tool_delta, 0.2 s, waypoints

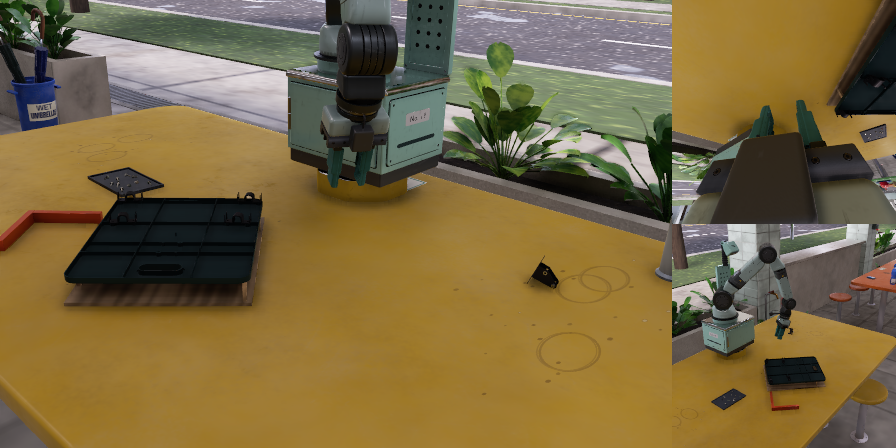R 26 354 1034, -10 95 29, -96 -1 -29, 35. Camera 479, 1 39 92, 100 -2 0

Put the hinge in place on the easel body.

R530462490496501486500
